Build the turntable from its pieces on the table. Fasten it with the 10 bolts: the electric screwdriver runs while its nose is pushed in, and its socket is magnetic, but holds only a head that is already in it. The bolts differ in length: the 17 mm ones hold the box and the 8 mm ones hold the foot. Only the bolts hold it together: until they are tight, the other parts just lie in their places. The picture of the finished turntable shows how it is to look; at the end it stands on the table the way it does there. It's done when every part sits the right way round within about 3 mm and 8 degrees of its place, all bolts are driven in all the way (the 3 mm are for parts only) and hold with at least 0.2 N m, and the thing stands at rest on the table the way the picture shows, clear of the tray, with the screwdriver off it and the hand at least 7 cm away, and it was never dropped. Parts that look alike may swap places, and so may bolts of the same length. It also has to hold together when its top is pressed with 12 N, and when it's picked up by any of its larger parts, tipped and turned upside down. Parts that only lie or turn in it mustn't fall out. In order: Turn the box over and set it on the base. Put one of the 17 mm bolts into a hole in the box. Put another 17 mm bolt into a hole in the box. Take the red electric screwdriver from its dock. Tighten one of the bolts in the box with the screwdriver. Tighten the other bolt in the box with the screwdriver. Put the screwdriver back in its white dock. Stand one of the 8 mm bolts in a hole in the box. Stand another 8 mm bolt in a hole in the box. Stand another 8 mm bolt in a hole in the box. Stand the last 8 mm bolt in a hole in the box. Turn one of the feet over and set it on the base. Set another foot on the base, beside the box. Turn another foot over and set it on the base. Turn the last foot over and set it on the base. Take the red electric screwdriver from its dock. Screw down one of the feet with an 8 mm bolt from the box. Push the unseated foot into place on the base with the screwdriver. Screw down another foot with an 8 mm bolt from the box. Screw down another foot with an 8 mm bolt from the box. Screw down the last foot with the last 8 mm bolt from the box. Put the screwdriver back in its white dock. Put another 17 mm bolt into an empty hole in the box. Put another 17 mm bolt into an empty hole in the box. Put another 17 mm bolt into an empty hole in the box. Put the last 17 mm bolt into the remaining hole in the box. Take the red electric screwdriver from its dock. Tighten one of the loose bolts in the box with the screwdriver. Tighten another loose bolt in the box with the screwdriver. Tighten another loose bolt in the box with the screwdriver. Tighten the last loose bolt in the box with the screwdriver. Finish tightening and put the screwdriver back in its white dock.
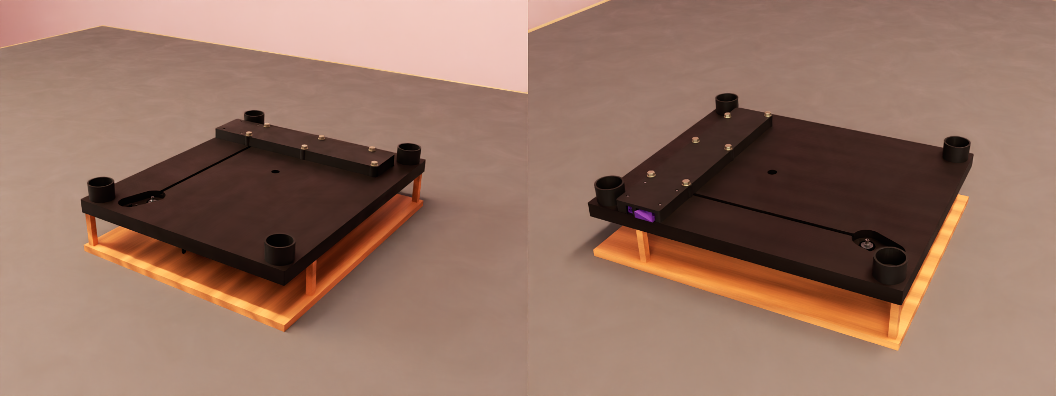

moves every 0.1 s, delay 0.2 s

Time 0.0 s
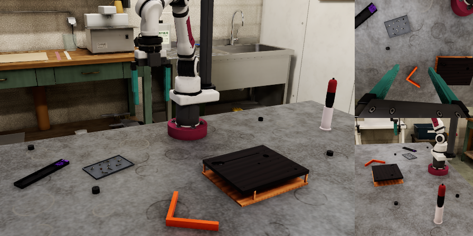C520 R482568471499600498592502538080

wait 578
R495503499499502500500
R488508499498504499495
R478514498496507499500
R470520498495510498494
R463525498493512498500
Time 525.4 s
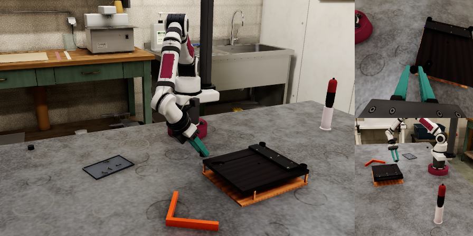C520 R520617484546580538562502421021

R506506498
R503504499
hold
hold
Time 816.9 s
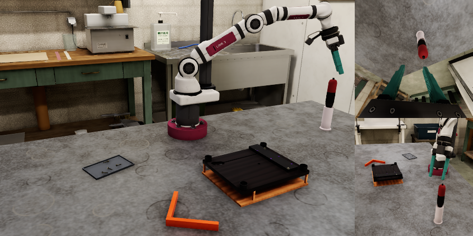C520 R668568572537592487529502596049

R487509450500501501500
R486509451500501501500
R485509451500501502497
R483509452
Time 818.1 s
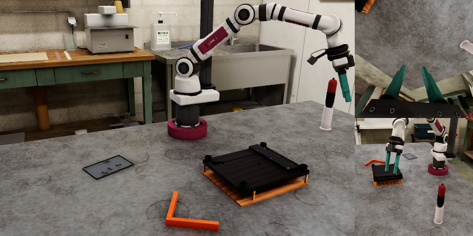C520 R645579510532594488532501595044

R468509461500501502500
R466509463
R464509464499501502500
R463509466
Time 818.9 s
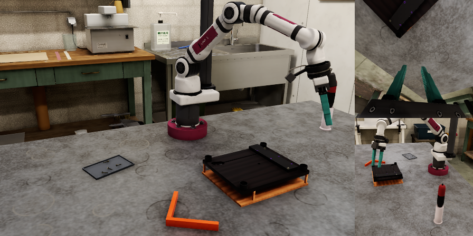C520 R615587477529595488534502594040

R457508473500501502500
R456509475
R456508476500501502500
R455509479500501502500
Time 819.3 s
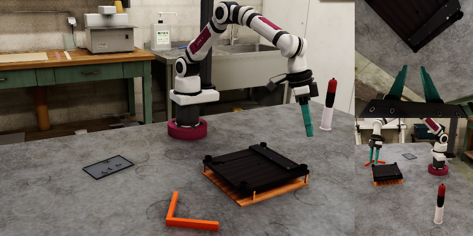C520 R598590466528595488535502594035

R454510481501501502496
R453510483501501502500
R451510485500501503495
R451510487
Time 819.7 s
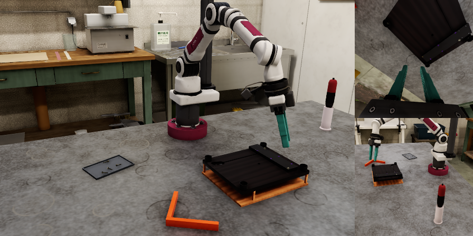C520 R576595456526596489536501593035

R451510489500501502500
R450510491
R450511493500501502497
R450511496501501503500
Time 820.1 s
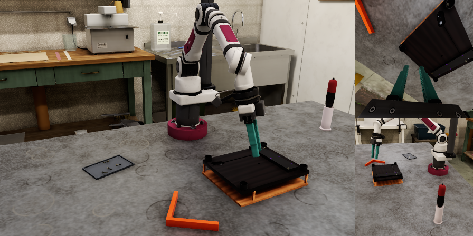C520 R554599450524596489537502593030

R450510499501501503500
R449510500
R450510501500501502500
R451510504
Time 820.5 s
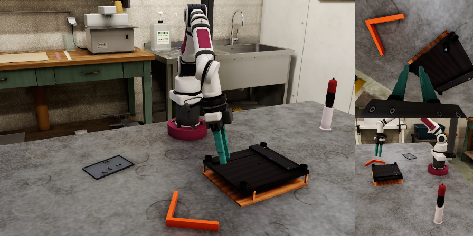C520 R534603449522597489538502592027

R451510507501501503500
R450510509501501503500
R450510511501501502500
R452510513501501502500
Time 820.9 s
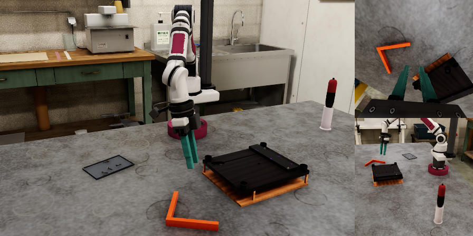C520 R510608451519598489539502592027

R453510515501501503500
R454510518
R455511520500501502500
R455511522501501502500
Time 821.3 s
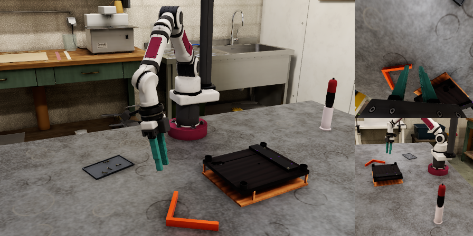C520 R488613457517598490541502591027

R456511525501501503500
R457511527501501503500
R458512528
R460512530501501502500
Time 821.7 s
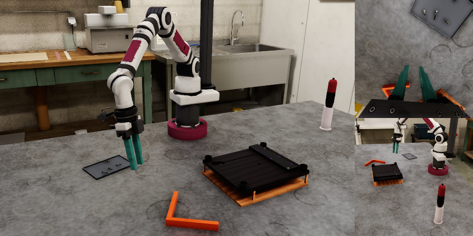C520 R469618467515598490542503591027

R461511532501501503500
R464510533502501503500
R468510533
R476508527501501502500
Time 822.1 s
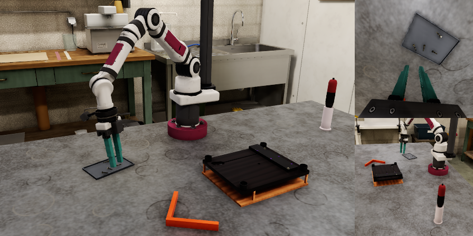C520 R451623481513599491543503590027

R484505518
R491503510
hold
hold
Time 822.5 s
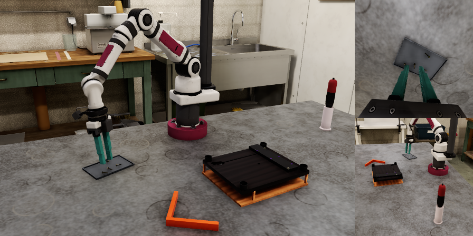C520 R442626491511599491544503590027

hold
hold
hold
hold
hold
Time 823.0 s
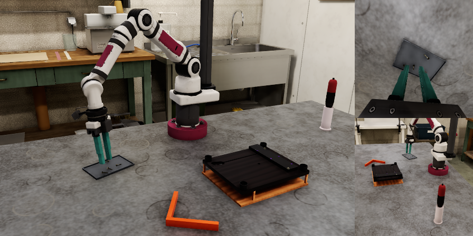C520 R442626491511599492544503590027

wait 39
R500501500500500500486
R501503500500499500500
R502505499
R503507498500499500500
R502509499500499500500
R501509500500499500500
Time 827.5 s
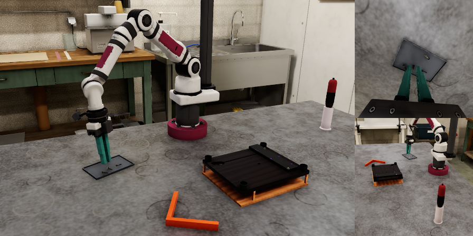C520 R442627491511599492543502590013

R500508500
R500507500
R500506500
R500504500
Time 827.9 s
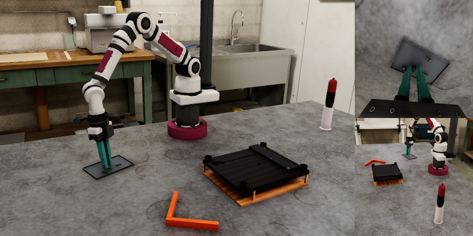C520 R443631491511599492542502591013

hold
R500501500
R500501500500500500487
hold
hold
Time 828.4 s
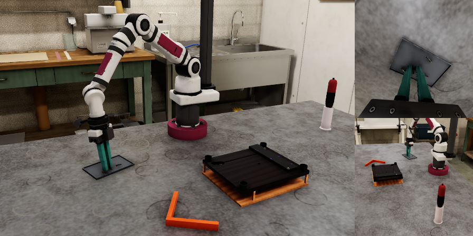C520 R443633491511599492542502591013

R500501499
hold
hold
hold
hold
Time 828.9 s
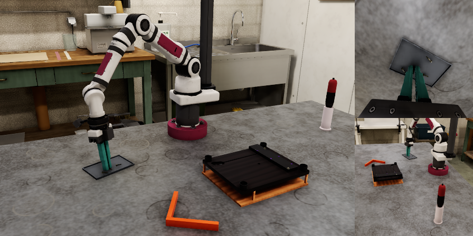C520 R443633491511599492542502591006

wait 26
R500500500
R500496500
R502491499500500501500
R508486495501499502500
R515484490502497504500
R524487485504495508500
R533491481505494510500
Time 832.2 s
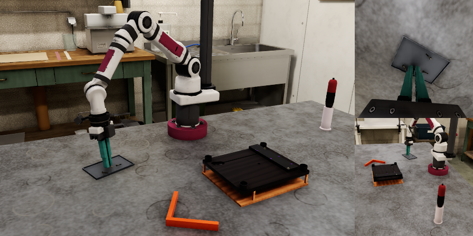C520 R444629490509599493541503591006

R537494480504494511500
R539494480504493512500
R541494482504493512500
R543494483504493512500
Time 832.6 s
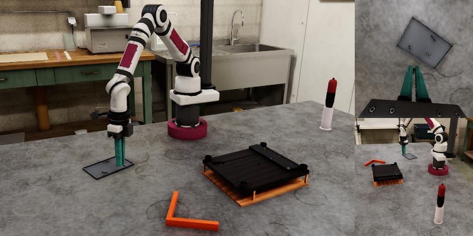C520 R458625482494600499534503594006

R544494485503493512500
R544494488503493512500
R545494491503493512500
R545495493502493512500
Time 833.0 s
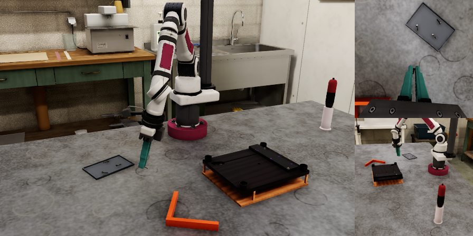C520 R474623476477597503524502597006

R545495496502493513500
R546495498502493513500
R546494500502493513500
R545494502501493513500
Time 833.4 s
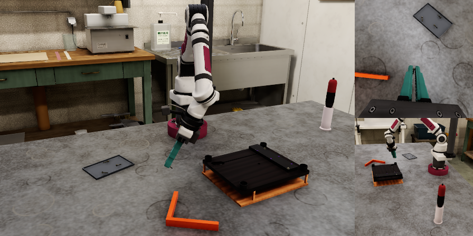C520 R497620472455589502511503599006

R545495504501493513500
R546495507501493513500
R545495509500493514500
R543495511500493514500
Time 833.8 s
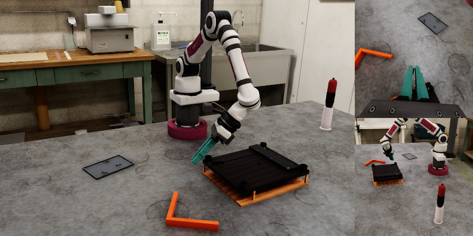C520 R517618473437578497499503600006

R543494513500493514500
R543494516499493514500
R542495518499493514500
R541495520498493514500
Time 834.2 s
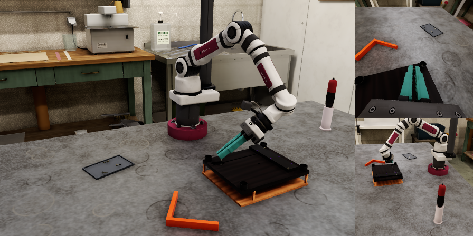C520 R537615478423562489487502599006

R540494523498493515500
R538495525498493515500
R534496525497494513500
R528499522497495511500
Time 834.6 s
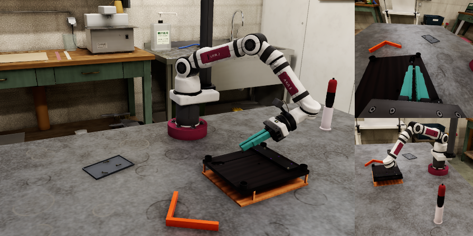C520 R555612487413544477475502597006

R518504516499496508500
R510507509500498505500
R504507504
R501506501
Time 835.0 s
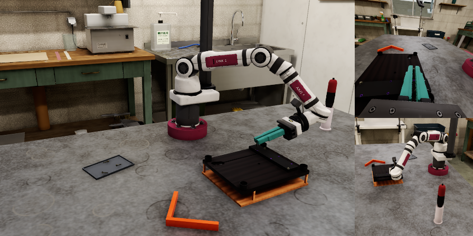C520 R567612496410527467466502594006

R499503500
hold
hold
hold
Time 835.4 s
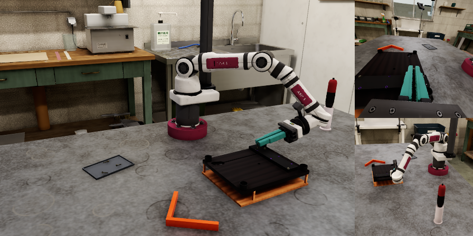C520 R568614497409526467466501594006

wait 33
R500501500
R500503500
R500505500500501500500
hold
